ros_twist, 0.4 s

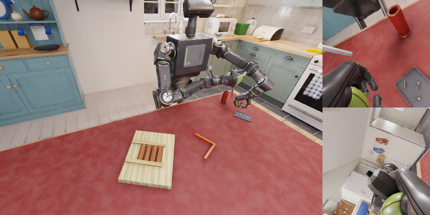R 368 171 331, -1 94 35, 100 1 0, 2, tips 15 38 122, 17 68 124, 6 43 77, -10 38 74, -22 36 71. L 439 192 93, 17 1 -98, 89 42 16, 1, tips 18 -35 107, 18 -59 108, 7 -43 73, -10 -39 65, -21 -39 58. Base. Camera 945 -668 681, -72 37 -58, 43 90 3

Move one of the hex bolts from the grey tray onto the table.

right_twist: {linear: {x: 0.002, y: -0.003, z: 0.000}, angular: {x: 0.01, y: 0.01, z: 0.00}}
right_gripper: {position: 0.000}
right_thumb: {thumb_x: 0.000, thumb_y: 0.000, thumb_z: 0.000}
right_index: {index_x: 0.000, index_y: 0.000, index_z: 0.000}
right_middle: {middle_x: 0.000, middle_y: 0.000, middle_z: 0.000}
right_ring: {ring_x: 0.000, ring_y: 0.000, ring_z: 0.000}
right_little: {little_x: 0.000, little_y: 0.000, little_z: 0.000}
left_twist: {linear: {x: 0.024, y: 0.080, z: -0.100}, angular: {x: 0.02, y: 0.34, z: -0.50}}
left_gripper: {position: 0.002}
left_thumb: {thumb_x: 0.000, thumb_y: 0.000, thumb_z: 0.000}
left_index: {index_x: 0.000, index_y: 0.000, index_z: 0.000}
left_middle: {middle_x: 0.000, middle_y: 0.000, middle_z: 0.000}
left_ring: {ring_x: 0.000, ring_y: 0.000, ring_z: 0.000}
left_little: {little_x: 0.000, little_y: 0.000, little_z: 0.002}
cmd_vel: {linear: {x: 0.000, y: 0.000}, angular: {z: 0.000}}
